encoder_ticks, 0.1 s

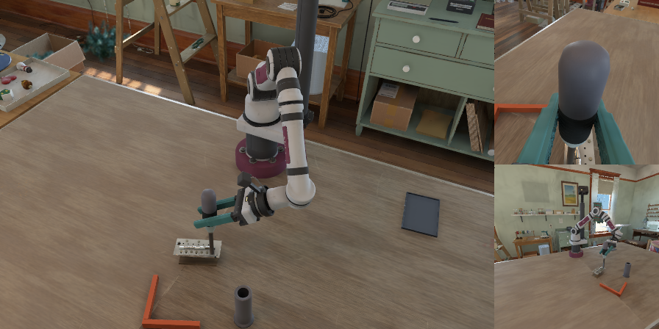R joints -36 45 96 -91 96 -67, 428 47 943, 31 -85 -43, -94 -34 -1, 34. Camera 989 458 1718, -66 -34 -67, -45 89 -1
1643,2555,3138,1009,3138,1282,34

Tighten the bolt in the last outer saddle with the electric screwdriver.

1644,2559,3139,1014,3131,1290,0
